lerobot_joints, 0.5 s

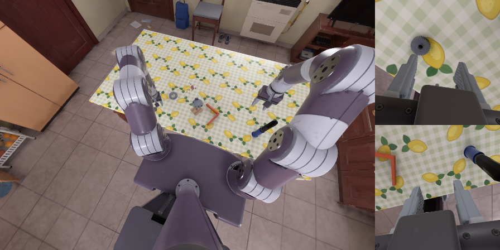R joints 5 26 12 101 0 40 0, 461 -223 293, 1 0 -100, -8 -100 0, 50. L joints 34 48 36 82 2 15 -1, 376 404 69, 1 -1 -100, 57 -82 1, 61. Torso joints 794. Base. Camera -4 21 884, 35 13 -93, 35 -94 0
{"right_j1.pos": 5.0, "right_j2.pos": 26.4, "right_j3.pos": 12.1, "right_j4.pos": 101.5, "right_j5.pos": -0.1, "right_j6.pos": 39.7, "right_j7.pos": -0.1, "right_grip.pos": 53, "left_j1.pos": 34.4, "left_j2.pos": 47.9, "left_j3.pos": 35.7, "left_j4.pos": 82.0, "left_j5.pos": 1.7, "left_j6.pos": 14.6, "left_j7.pos": -1.4, "left_grip.pos": 65, "t1.pos": 793.8, "forward.pos": 0.0, "left.pos": 0.0, "turn_left.pos": 0.0}

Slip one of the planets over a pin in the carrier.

{"right_j1.pos": 5.0, "right_j2.pos": 26.5, "right_j3.pos": 12.1, "right_j4.pos": 101.5, "right_j5.pos": -0.1, "right_j6.pos": 39.7, "right_j7.pos": 0.0, "right_grip.pos": 53, "left_j1.pos": 38.9, "left_j2.pos": 53.8, "left_j3.pos": 35.1, "left_j4.pos": 77.2, "left_j5.pos": -0.1, "left_j6.pos": 14.0, "left_j7.pos": 0.0, "left_grip.pos": 62, "t1.pos": 793.9, "forward.pos": 0.0, "left.pos": -0.2, "turn_left.pos": 0.0}
